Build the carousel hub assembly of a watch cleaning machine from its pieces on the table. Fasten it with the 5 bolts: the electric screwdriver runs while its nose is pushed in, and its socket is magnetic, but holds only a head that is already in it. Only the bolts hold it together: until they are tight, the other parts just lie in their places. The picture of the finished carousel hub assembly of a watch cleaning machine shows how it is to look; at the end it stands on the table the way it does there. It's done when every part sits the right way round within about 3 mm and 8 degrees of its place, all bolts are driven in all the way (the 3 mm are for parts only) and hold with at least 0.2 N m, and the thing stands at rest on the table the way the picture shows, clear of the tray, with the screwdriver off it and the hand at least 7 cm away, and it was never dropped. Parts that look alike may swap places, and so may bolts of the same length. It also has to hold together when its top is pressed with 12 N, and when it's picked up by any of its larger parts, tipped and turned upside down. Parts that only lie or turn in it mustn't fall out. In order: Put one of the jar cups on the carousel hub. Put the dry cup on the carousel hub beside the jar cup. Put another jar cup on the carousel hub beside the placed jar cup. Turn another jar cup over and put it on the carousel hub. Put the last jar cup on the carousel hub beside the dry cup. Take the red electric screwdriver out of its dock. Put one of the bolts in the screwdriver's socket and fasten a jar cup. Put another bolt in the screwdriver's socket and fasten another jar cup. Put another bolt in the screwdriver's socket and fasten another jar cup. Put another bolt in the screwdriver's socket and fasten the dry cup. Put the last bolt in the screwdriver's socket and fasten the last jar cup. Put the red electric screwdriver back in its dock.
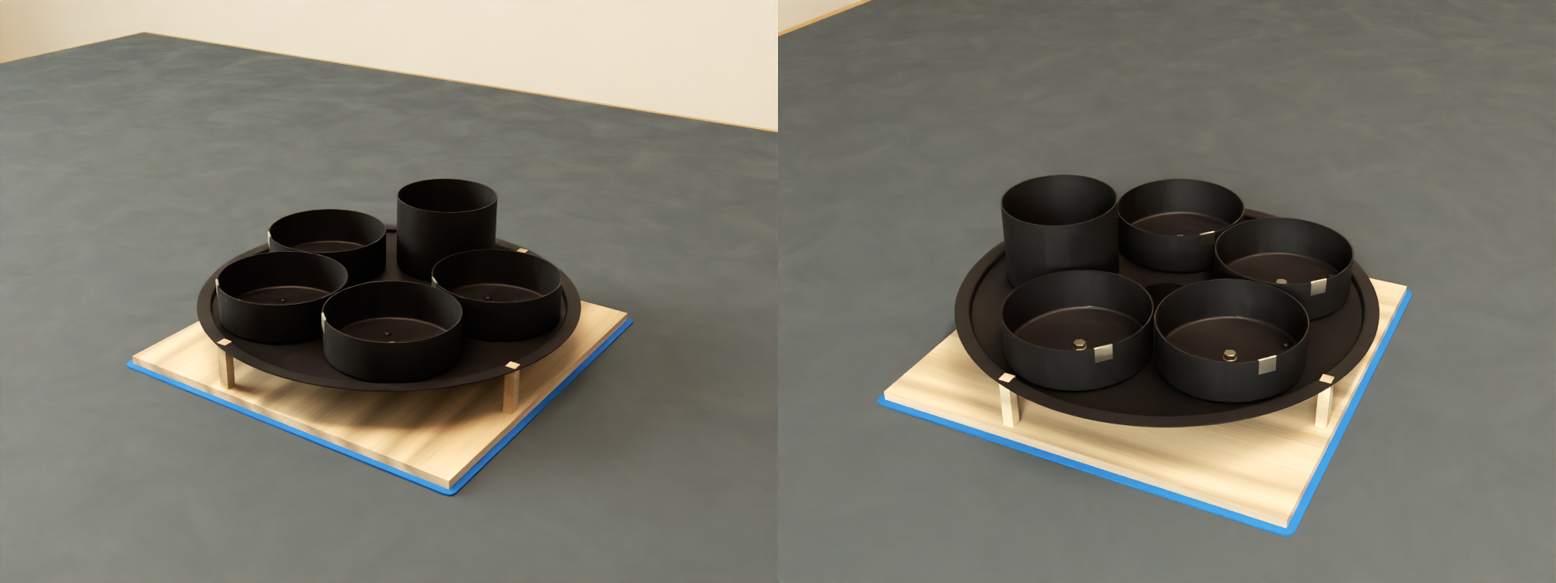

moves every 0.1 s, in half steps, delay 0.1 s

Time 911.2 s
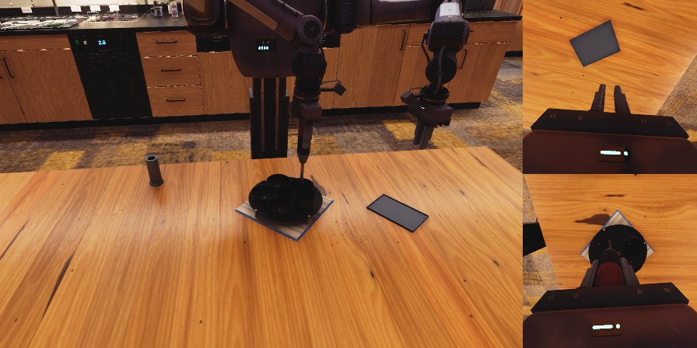C534 R531614460500600500521500402038e466506476 L613618460500600500473500596015e638536528

R465460499e470474515
R435472496
R412480495
R398482495
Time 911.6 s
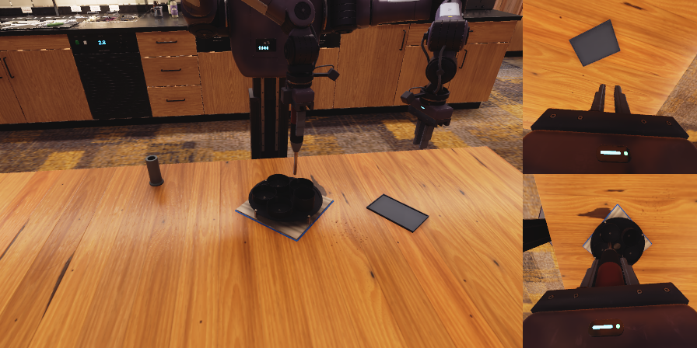C534 R523606460500600500520500402038e457500479 L613618460499600500473500596015e638536528

R392484494
R394486494e421488526
R396486494
R398484493e411518524
